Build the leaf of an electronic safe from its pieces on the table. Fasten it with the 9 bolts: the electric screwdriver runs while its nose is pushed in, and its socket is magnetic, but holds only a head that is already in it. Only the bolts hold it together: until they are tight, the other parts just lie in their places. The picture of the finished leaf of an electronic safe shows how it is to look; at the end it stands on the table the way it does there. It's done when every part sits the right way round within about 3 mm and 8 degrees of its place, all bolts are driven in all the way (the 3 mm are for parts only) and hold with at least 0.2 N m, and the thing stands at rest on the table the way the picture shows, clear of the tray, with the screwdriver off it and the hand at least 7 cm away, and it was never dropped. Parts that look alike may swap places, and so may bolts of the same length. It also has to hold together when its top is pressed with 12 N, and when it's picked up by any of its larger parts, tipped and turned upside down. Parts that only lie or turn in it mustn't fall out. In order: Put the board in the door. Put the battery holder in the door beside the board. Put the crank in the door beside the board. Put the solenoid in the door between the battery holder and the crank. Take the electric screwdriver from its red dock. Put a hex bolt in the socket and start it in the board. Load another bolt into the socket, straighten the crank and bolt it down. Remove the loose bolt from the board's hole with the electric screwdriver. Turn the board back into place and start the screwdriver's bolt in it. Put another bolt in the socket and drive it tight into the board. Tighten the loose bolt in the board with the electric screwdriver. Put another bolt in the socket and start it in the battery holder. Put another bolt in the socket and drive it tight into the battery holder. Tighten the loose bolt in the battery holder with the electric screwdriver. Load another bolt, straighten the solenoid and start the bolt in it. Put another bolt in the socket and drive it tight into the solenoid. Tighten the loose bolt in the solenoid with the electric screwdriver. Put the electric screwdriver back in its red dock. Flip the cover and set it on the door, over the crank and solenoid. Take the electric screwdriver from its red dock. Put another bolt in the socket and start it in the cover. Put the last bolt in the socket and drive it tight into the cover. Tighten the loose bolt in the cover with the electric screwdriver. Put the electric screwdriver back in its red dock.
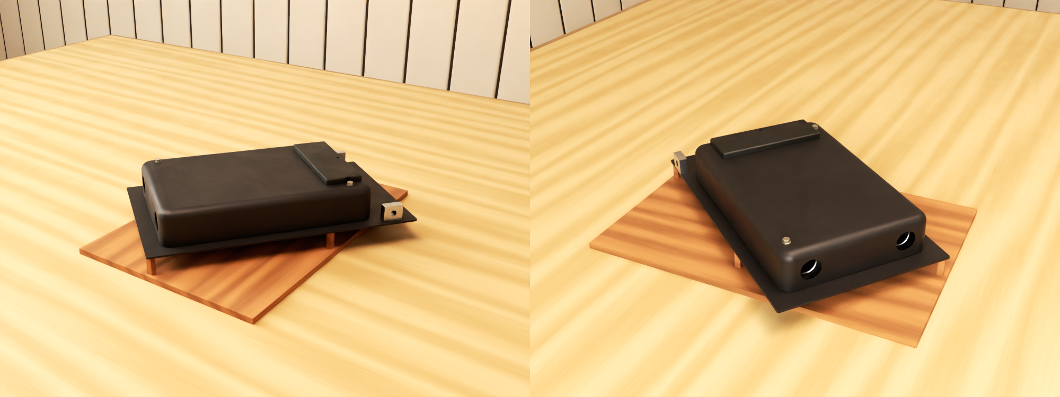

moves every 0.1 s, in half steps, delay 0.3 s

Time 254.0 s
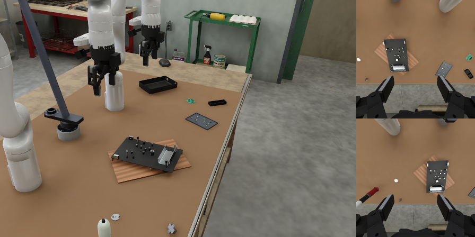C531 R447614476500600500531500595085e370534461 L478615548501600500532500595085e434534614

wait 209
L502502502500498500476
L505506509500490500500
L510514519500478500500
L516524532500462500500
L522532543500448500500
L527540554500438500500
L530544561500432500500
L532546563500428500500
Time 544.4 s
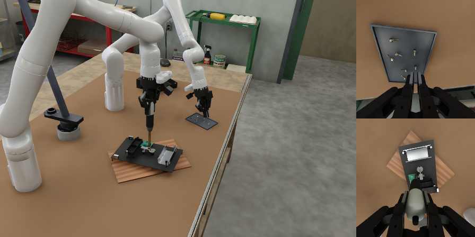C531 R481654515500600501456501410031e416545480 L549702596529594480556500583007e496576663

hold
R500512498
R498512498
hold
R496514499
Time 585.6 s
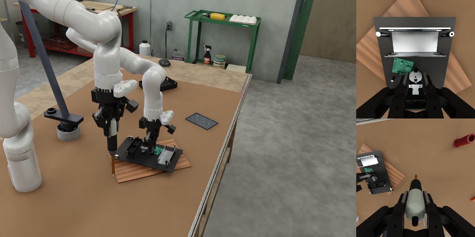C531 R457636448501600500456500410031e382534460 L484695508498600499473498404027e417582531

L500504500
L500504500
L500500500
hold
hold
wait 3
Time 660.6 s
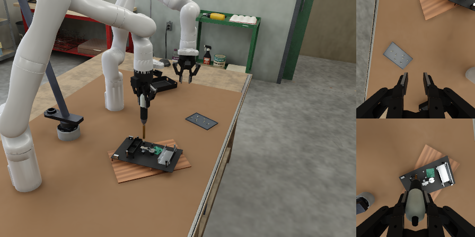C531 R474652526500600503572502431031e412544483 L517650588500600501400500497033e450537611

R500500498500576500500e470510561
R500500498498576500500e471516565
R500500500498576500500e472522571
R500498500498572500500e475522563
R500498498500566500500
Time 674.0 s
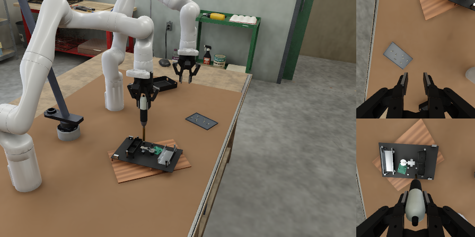C531 R473655526502600497402502518031e395566535 L517650587500600501400500498033e450537611

R500498500500464500500
R500498498500466500500
R500500498502472500500
hold
hold
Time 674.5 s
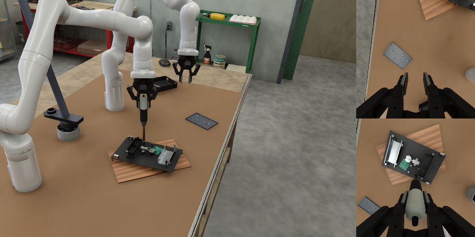C531 R473655526502600498401502485031e394562531 L517650587500600501400500498033e450537611

hold
hold
Re520442414
hold
hold
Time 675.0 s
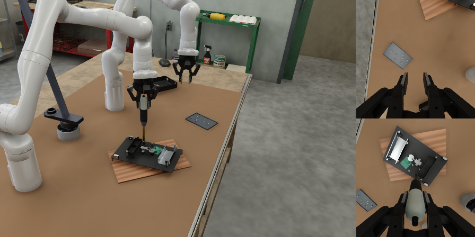C531 R473655526502600499404502473031e394561529 L517650587500600501400500498033e450537611

hold
R500500500500500500500
hold
hold
hold
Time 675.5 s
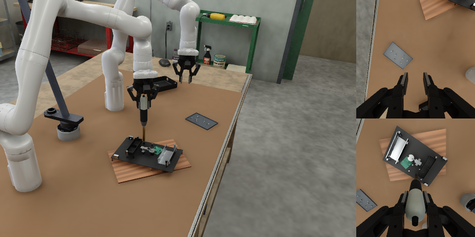C531 R473655526502600499404502473031e397553518 L517650587500600501400500498033e450537611

hold
hold
hold
hold
hold
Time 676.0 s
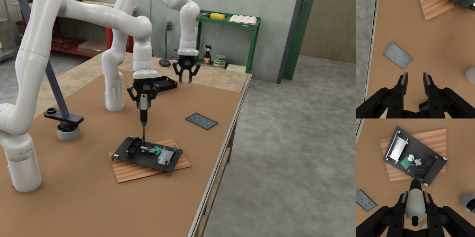C531 R473655526502600498404502473031e397553518 L517650587500600501400500498033e450537611

hold
hold
hold
hold
hold
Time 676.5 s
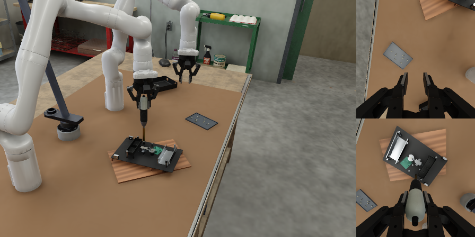C531 R473655526502600498404502473031e397553518 L517650587500600501400500498033e450537611

hold
hold
hold
hold
hold
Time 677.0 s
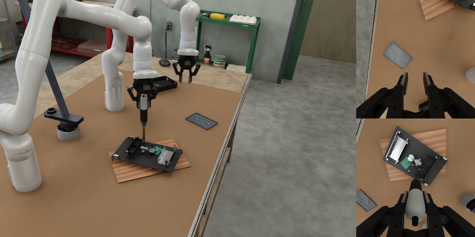C531 R473655526502600498404502473031e397553518 L517650587500600501400500498033e450537611

R500496500
hold
hold
hold
hold
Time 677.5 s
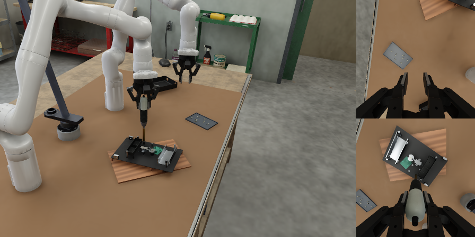C531 R473655526502600498404502473031e397554518 L517650587500600501400500498033e450537611

hold
hold
hold
hold
hold
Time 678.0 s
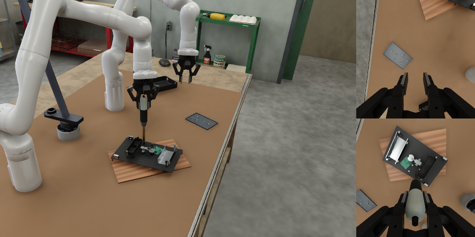C531 R473655526502600498404502473031e397553518 L517650587500600501400500498033e450537611

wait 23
R500496500500490500500
R500498500500476500500
R500500500500466500500
R500502500500462500500
R500504500500462500500
R500504500500462500500
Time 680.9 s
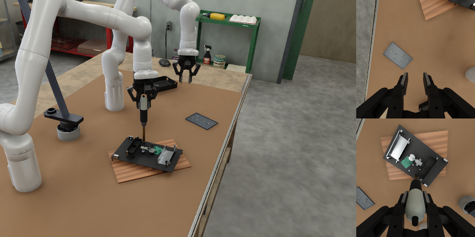C531 R473655526503600498406502465031e397553517 L517650587500600501400500498033e450537611

R500504498500464500500
R498502500500464500500
R498500498500462500500
R498500498500462500500
R500500498500462500500
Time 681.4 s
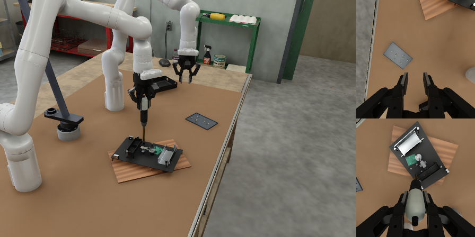C531 R474655526503600499423501436031e398551513 L517650587500600501400500498033e450537611

R500498500500464500500
R500498498500464500500
R500500500500462500500
R500498500500462500500
R500498500500464500500
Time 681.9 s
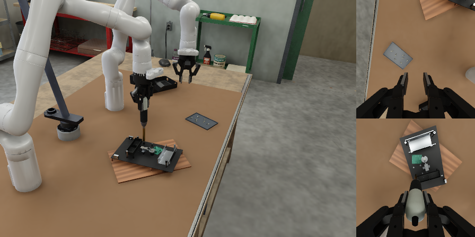C531 R473655526503600500449502414031e399549509 L517650587500600501400500498033e450537611

R500500500500464500500
R500500500500462500500
R500498498500462500500
R500498500500464500500
R502498500500464502500
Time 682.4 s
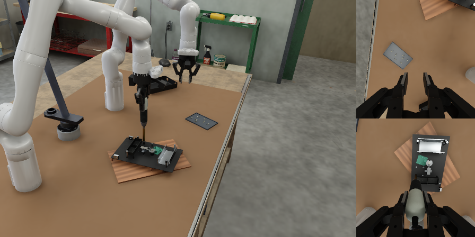C531 R473655526503600501481502402031e400547505 L517650587500600501400500498033e450537611

R502500500500462500500
R500500500500462500500
R500500500500464500500
R500500500500464500500
R500500500500462500500
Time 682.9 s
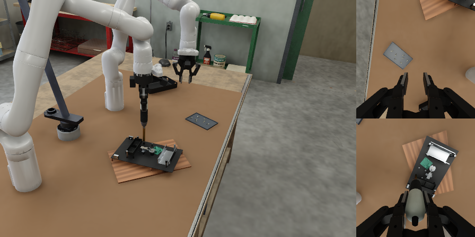C531 R474655526502600502516502401031e403546502 L517650587500600501400500498033e450537611

R500500500500462500500
R500500498500464500500
R500498498500464500500
R500498500500464500500
R500498500500462500500
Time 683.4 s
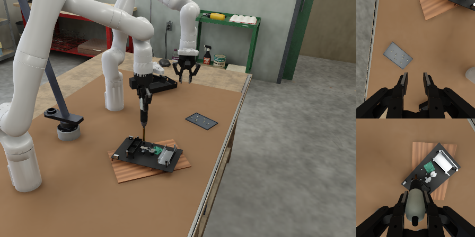C531 R474655526501600502548501412031e404546499 L517650587500600501400500498033e450537611

R500498500500462500500
R502498500500462500500
R502498500500464500500
R502500500500464500500
R500500500500464500500
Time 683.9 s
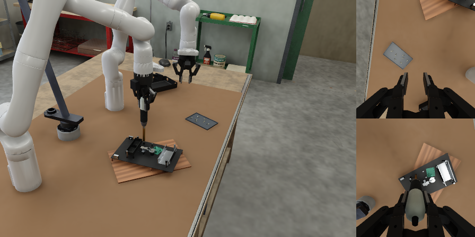C531 R474655526500600503575502434031e406545496 L517650587500600501400500498033e450537611

R500500500500462500500
R500500500500462500500
R500500500500464500500
R500500500500464500500
R500500500500462500500
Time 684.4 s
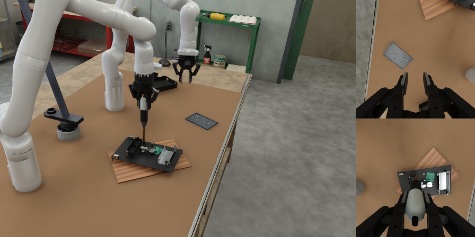C531 R474655526499600502593502462031e408545493 L517650587500600501400500498033e450537611

R500498500500462500500
R500498500500462500500
R500498500500464500500
R502498500500464500500
R500500502500462500500
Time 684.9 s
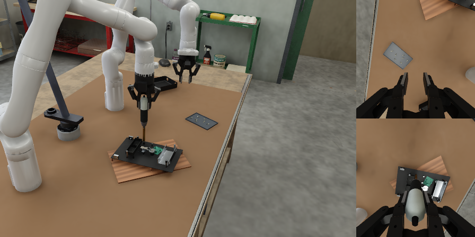C531 R474655526498600502600502496031e410545491 L517650587500600501400500498033e450537611

R500500502500462500500
R500500500500464500500
R500500500500464500500
R500498500500462500500
R500500500500462500500
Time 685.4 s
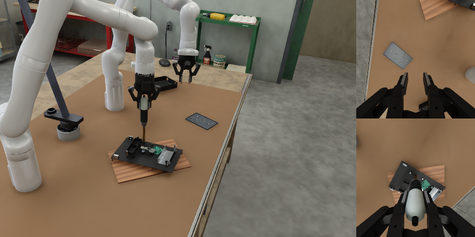C531 R474655526498600501595502530031e412545489 L517650587500600501400500498033e450537611

R500500500500464500500
R500498500502464500500
R500498502500462500500
R500500500500462500500
R500500500500464500500
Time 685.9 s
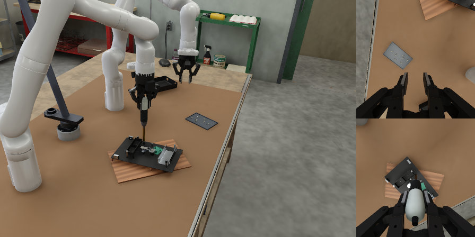C531 R474655526497600501580502560031e414546487 L517650587500600501400500498033e450537611

R500500500500464500500
R500500500500462500500
R500500500500462500500
R500498500500464500500
R500498500500472500500
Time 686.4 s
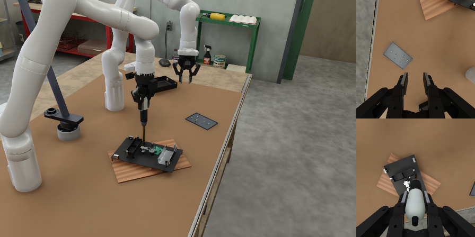C531 R474655526498600499555502583031e415546485 L517650587500600501400500498033e450537611

hold
hold
R500498502
hold
Re571522403
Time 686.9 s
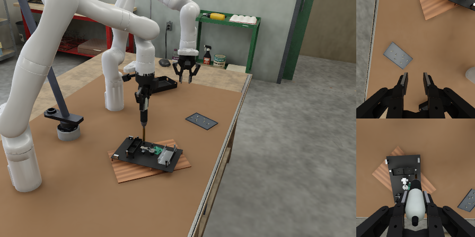C531 R474655526498600499531502595031e417546484 L517650587500600501400500498033e450537611

hold
hold
hold
hold
hold
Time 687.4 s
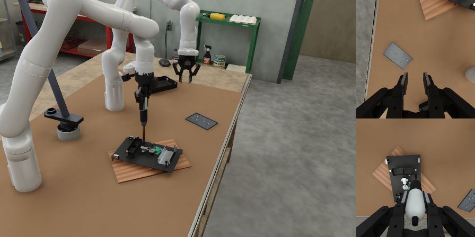C531 R473655527498600498531503595031e420547479 L517650587500600501400500498033e450537611

hold
hold
R500498500502500500500
hold
hold
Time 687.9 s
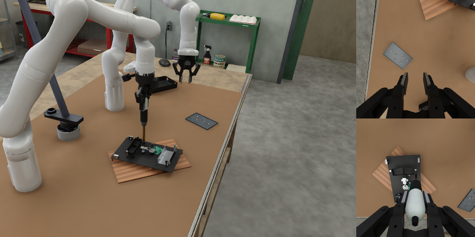C531 R474655526498600499532502595031e426549472 L517650587500600501400500498033e450537611

hold
hold
hold
hold
hold
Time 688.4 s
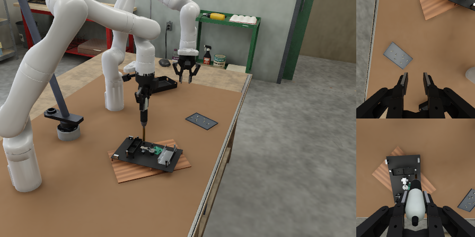C531 R474655526498600499532502595031e426549472 L517650587500600501400500498033e450537611

hold
hold
hold
hold
hold
